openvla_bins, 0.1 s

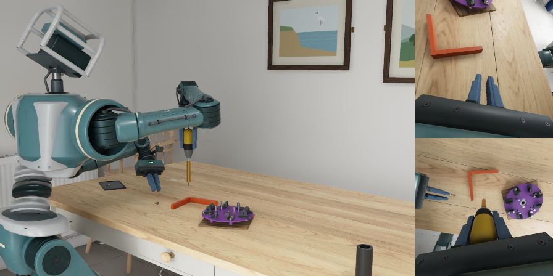R -70 27 1835, 0 99 16, 95 5 -32, 36. L -204 199 1954, 32 81 -50, -83 -2 -56, 12. Base. Camera 543, 0 -99 -14

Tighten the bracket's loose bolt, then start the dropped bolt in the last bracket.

143 131 120 128 128 128 0 128 132 127 146 122 140 28 128 128 128
